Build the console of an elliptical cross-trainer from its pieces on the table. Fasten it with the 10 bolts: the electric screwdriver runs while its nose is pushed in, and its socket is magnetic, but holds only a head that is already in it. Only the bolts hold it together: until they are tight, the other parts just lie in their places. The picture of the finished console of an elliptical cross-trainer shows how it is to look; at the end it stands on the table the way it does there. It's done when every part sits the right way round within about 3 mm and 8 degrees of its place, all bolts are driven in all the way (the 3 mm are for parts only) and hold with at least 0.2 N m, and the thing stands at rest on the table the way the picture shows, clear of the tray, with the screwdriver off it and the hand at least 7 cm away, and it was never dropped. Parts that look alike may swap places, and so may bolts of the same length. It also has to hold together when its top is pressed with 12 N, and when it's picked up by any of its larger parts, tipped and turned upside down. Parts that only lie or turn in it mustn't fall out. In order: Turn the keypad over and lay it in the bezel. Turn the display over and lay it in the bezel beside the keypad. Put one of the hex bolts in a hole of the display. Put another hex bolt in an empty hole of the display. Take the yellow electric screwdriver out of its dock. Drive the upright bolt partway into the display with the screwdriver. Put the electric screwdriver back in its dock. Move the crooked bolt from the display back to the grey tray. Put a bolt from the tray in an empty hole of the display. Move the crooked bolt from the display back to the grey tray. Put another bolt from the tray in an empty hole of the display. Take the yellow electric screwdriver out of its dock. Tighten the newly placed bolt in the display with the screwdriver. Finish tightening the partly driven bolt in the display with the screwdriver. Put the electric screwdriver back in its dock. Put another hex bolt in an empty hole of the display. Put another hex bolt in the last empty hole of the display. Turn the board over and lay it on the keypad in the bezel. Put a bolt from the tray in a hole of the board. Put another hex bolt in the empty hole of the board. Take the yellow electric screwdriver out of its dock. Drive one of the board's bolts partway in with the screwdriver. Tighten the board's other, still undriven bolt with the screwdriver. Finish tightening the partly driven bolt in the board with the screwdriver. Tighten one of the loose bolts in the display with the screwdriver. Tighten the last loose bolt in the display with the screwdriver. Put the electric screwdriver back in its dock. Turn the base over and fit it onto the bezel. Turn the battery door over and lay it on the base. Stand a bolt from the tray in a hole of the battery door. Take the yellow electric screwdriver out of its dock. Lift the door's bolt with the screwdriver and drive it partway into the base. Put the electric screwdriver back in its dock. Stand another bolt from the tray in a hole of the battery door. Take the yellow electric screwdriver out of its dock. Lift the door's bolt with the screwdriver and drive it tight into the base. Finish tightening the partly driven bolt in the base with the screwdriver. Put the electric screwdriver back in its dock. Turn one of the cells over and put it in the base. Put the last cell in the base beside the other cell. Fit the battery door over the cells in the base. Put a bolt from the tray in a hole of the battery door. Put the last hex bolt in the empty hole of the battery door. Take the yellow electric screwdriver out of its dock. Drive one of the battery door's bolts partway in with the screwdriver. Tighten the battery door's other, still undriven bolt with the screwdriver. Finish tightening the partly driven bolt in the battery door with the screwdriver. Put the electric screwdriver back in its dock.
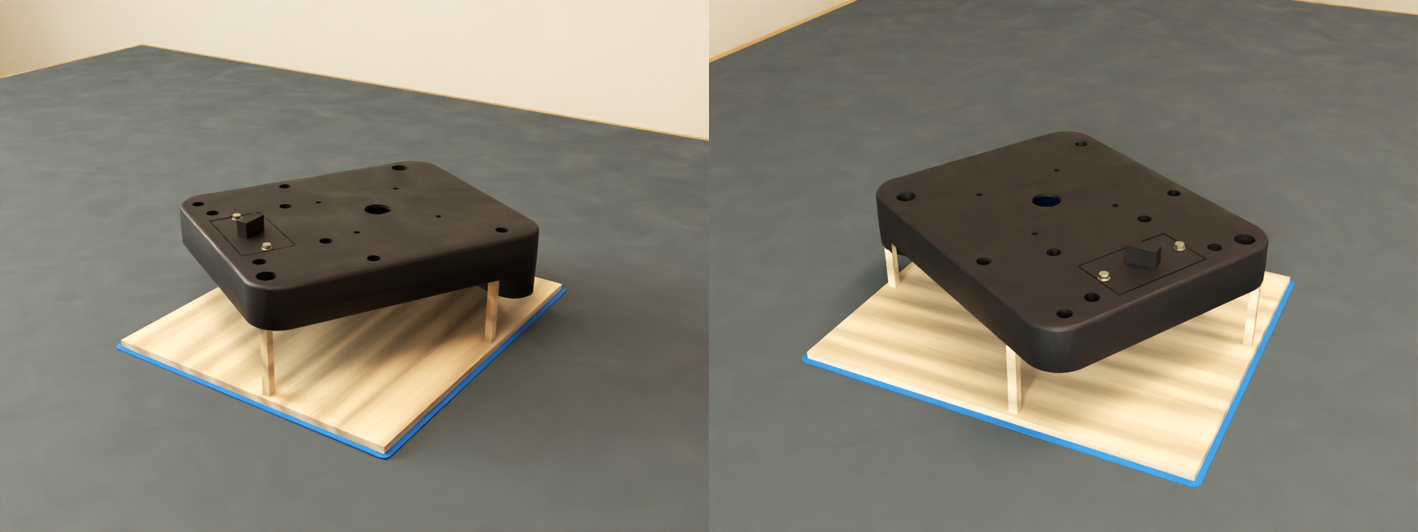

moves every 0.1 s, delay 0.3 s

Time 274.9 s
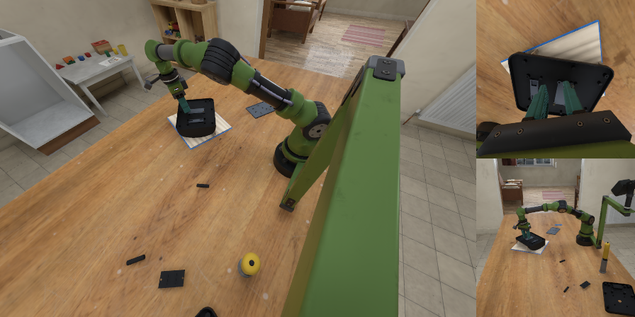C554 R441609396515599498454509588031e487539346

R517491457485492507500
R517489458485492507504
R516490457485491507500
R516492457485491507504e521482493
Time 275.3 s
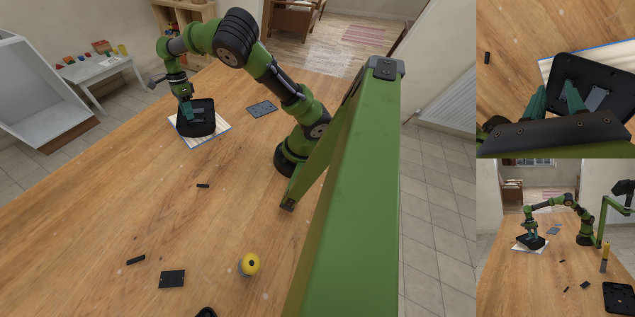C554 R447605378506597477443523579038e496526341

R518492457486491508500
R519492457486491508503
R520492456486490508500
R520492456487490508505
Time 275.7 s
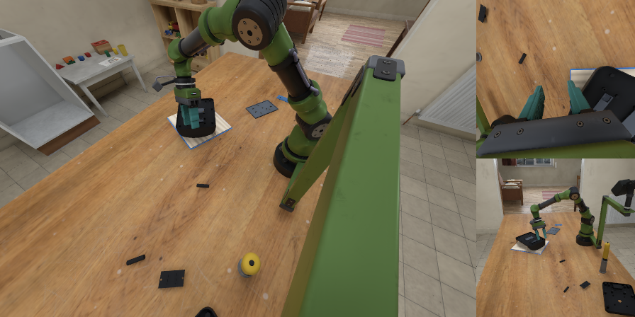C554 R455601359500590456430531564046e506517338

R520492454487489507500
R521492453487489507504
R521491452488489508500
R521492452489489508500
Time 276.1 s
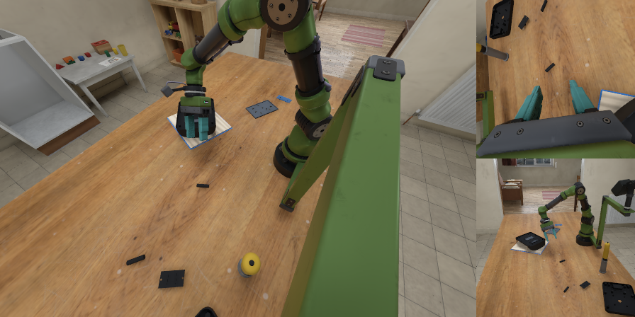C554 R464597340497579439418532546054e517510337

R522494452489489508500
R523496452490489507500
R523497453491488507500
R522498454492488507505
